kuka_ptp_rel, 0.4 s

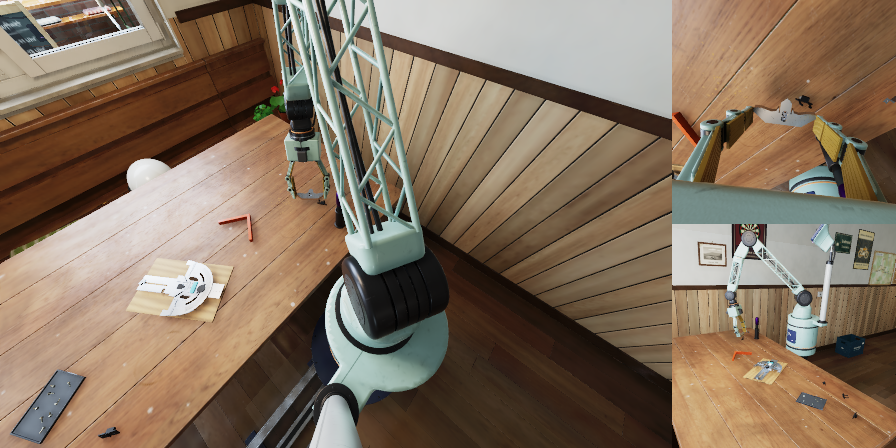R joints 30 44 123 8 29 14, 507 -251 847, -20 19 -96, -79 -62 4, 117. Torso joints 155. Base. Head -50 57. Camera 25 156 1571, 35 -42 -84, -77 -64 0

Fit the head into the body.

PTP_REL {A1 -9.84, A2 -1.19, A3 3.66, A4 -2.33, A5 -1.12, A6 -2.14}
GRIP(107.6)
